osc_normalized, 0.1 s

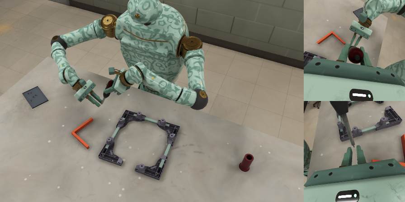R 501 -103 97, 0 80 -60, 100 0 -1, 15. L 502 -27 243, 12 -75 -65, -96 -24 10, 32. Base. Camera 1201 548 1134, -60 -30 -74, -44 90 0

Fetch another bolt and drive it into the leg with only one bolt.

[0.004, -0.050, 0.010, -0.021, 0.044, -0.035, 0.73, -0.014, 0.043, 0.016, 0.017, 0.001, -0.007, 0.61, 0.000, 0.000, 0.000]
